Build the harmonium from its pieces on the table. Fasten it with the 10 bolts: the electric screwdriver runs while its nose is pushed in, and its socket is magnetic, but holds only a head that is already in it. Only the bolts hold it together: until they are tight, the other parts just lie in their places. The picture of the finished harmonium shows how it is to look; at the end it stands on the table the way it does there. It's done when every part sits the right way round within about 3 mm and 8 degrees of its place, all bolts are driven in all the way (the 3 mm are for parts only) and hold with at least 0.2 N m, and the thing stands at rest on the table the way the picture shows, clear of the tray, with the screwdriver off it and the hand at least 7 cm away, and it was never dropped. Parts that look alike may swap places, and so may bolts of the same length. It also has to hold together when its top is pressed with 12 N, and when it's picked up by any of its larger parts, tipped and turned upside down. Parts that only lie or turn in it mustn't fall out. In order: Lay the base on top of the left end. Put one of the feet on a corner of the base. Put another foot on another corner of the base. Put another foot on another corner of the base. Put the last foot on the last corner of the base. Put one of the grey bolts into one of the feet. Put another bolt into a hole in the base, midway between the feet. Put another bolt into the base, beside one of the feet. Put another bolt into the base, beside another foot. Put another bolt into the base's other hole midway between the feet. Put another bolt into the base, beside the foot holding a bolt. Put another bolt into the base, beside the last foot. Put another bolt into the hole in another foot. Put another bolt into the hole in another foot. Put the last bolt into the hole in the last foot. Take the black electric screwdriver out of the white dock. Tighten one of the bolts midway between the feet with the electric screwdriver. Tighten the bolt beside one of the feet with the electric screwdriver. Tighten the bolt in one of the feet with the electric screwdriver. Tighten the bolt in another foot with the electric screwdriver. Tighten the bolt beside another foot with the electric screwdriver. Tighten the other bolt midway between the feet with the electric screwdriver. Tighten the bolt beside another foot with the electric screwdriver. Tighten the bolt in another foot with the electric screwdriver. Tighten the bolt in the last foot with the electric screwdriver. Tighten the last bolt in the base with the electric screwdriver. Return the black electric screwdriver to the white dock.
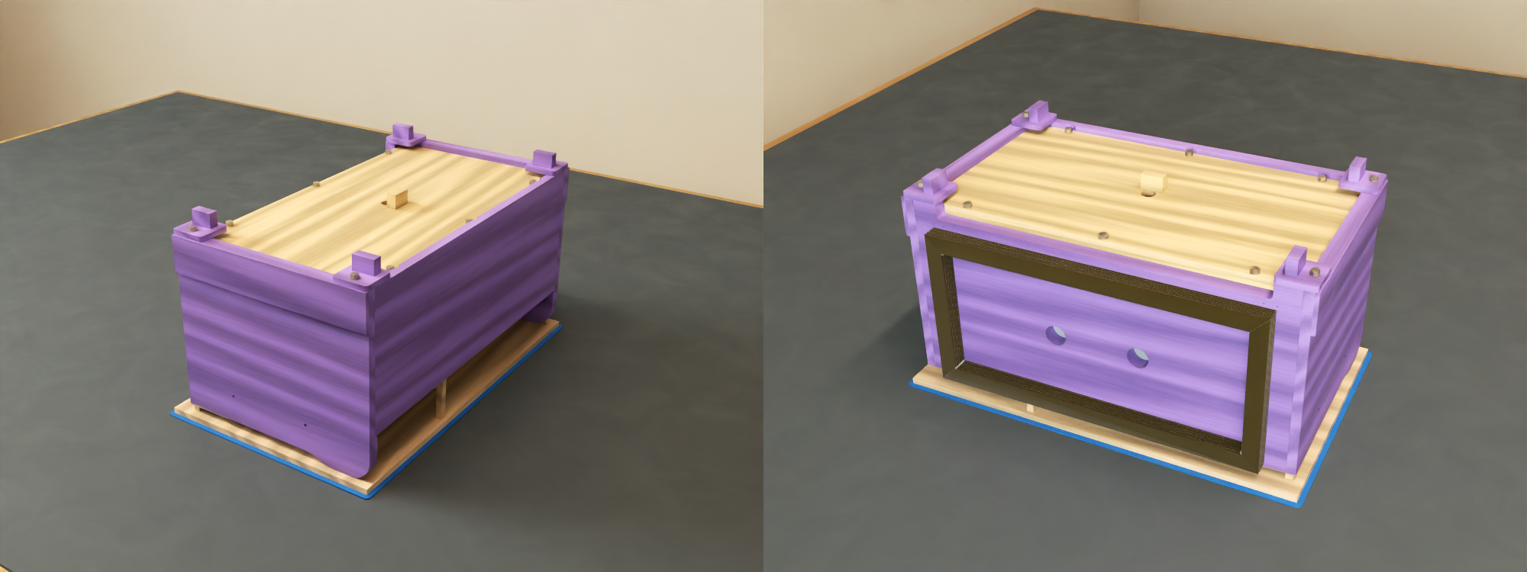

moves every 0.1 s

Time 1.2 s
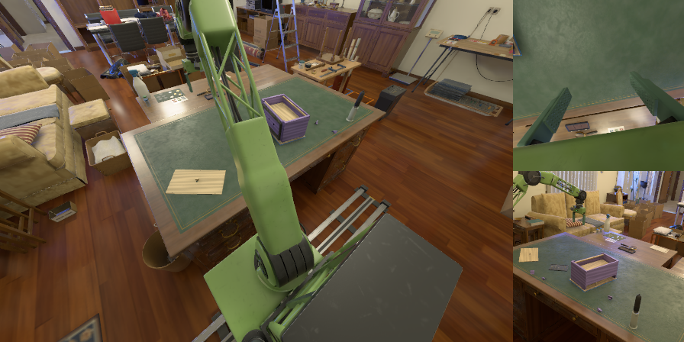C550 R424612495505600499421503438104e469514393 E462550

hold
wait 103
B500502498
B500510492
B500520483
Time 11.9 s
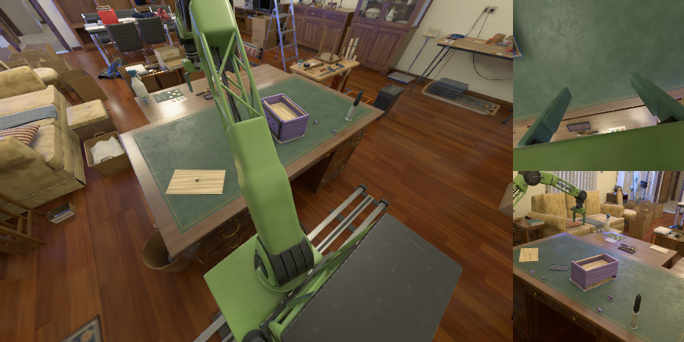C550 R424612495505600499421503438104e469514393 E462550

B500531475
B500541467
B499550460
B497556455
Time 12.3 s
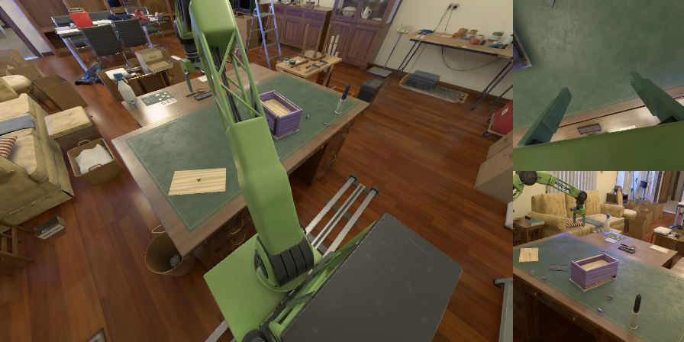C550 R424612495505600499421503438104e469514394 E462550

B494560451
B492563449
B490564448
B487563449
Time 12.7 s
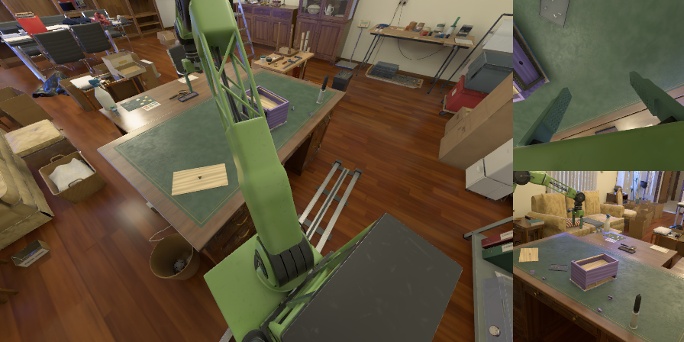C550 R424612495505600499421503438104e469514393 E462550

B485559451
B485553454
B485546459
B486539466
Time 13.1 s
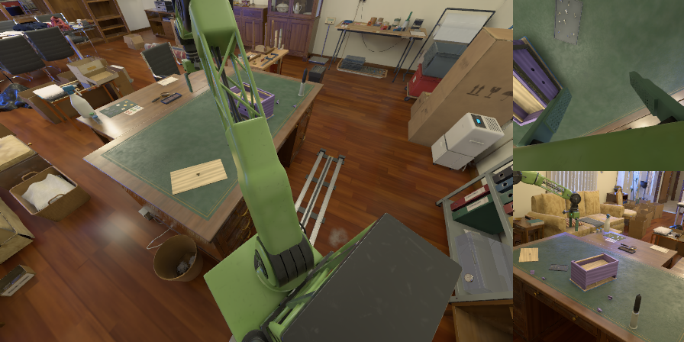C550 R423612495505600499421503438104e468514394 E462550

B488530474
B491520482
B496510491
hold
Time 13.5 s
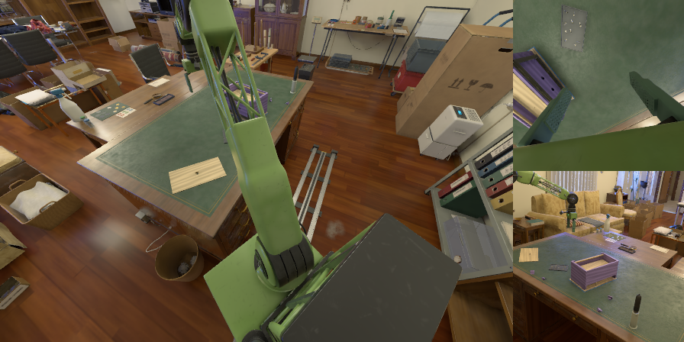C550 R424612495505600499421503438104e469514393 E462550

hold
hold
hold
hold
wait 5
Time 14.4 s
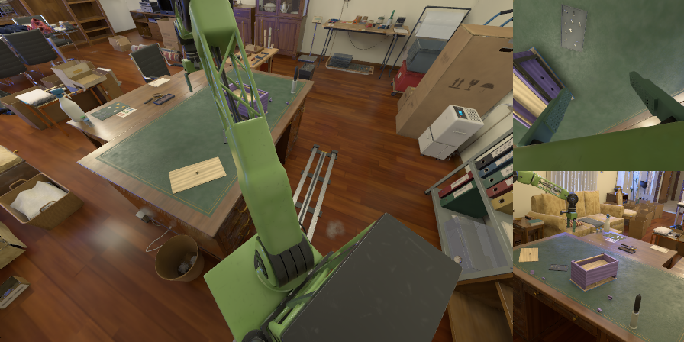C550 R424612495505600499421503438104e469514393 E462550

hold
E501500
E514500
E541500
E574500
E599500
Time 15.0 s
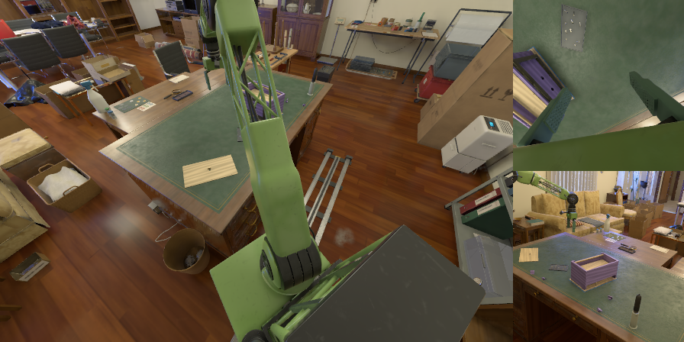C550 R461612504505600499414503450104e492514396 E470550

E606500
E592500
E560500
hold
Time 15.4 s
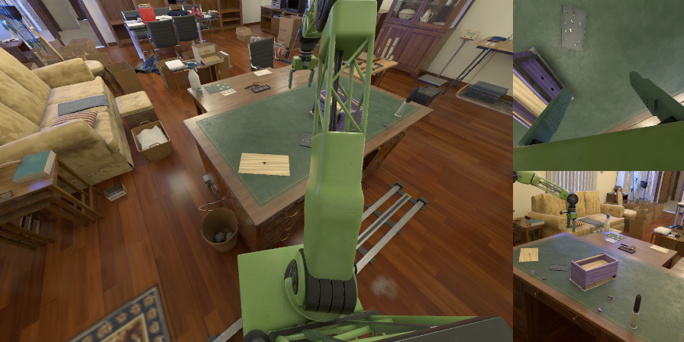C550 R572612498504600497401503488104e558514387 E493550

hold
hold
hold
hold
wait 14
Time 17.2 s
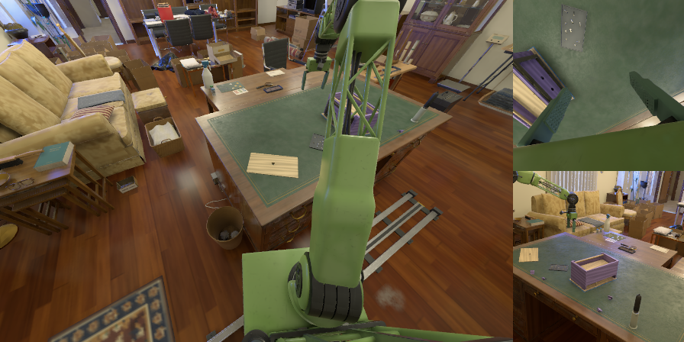C550 R583612495504600497400503492104e565514385 E495550

R497503496500498500500
R492508490500495500460
R486514482500491500460
R482520475500487500460
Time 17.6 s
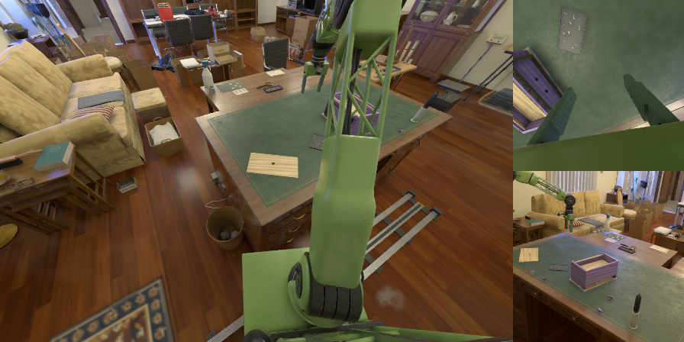C550 R578617490504600497402503482076e563511382 E495550

R477523469500484500460
R474523465500483500460
R473523462500482500465
R472522462500481500500
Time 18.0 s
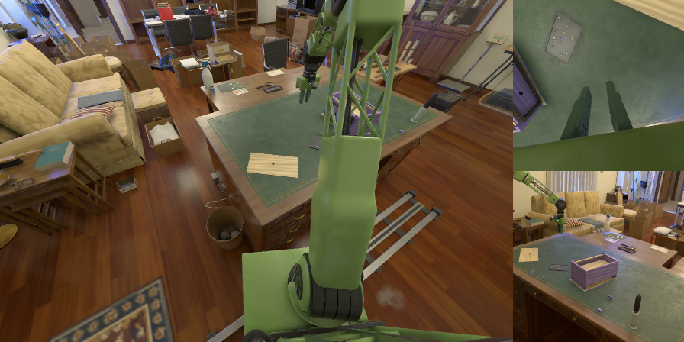C550 R567627475505600499410504457019e557504375 E495550

R472519461500481500500
R472517461500481500500
R472515460499481500500
R472514461499481500500
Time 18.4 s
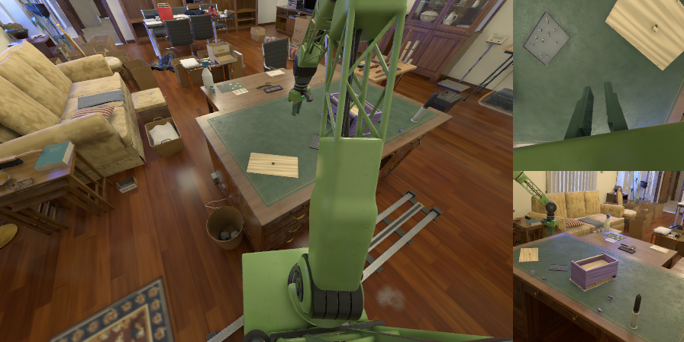C550 R554635459505600500426504433020e551498368 E495550

R472512461499481500500
R472510461500481500500
R472510462500481500500
R472510462499481500500
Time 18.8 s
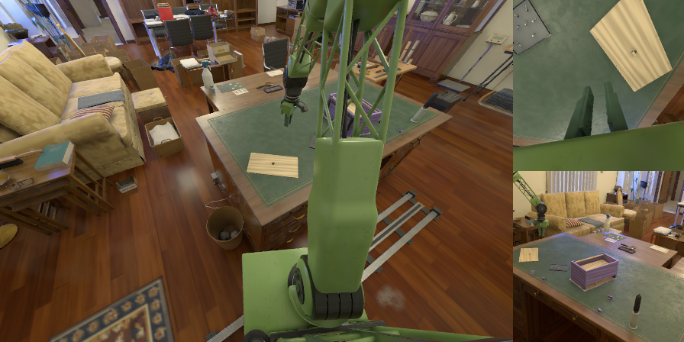C550 R543639445505600502445504416020e544493360 E495550

R472512462499481501500
R472516462499481501500
R474525466500483500500
R476534469500485500500
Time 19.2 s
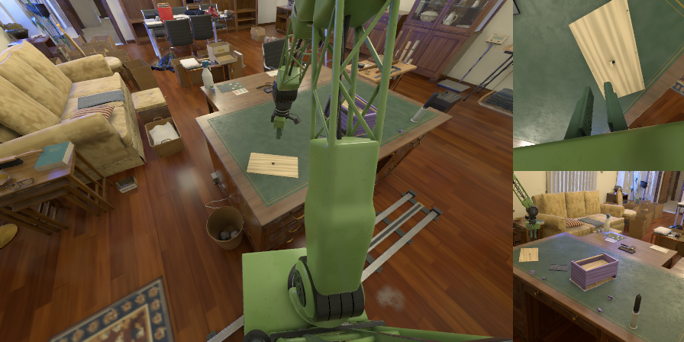C550 R528648427504600503473504404020e538491357 E495550

R483542476499488500500
R489548484499491500500
R494547491500495500500
R496541495500498501500
